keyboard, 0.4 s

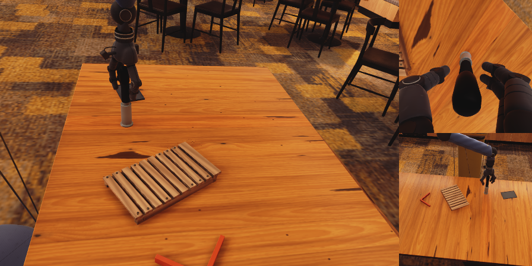R -205 558 1002, -1 100 0, -65 -1 76, 69, tips 0 -46 176, 15 45 178, -15 45 178. Base. Camera 708, 6 58 81, 100 -10 0

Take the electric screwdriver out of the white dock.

> d1 f9 s1 x10 thumb 0 3 0 index 0 -3 0 middle 0 -2 0
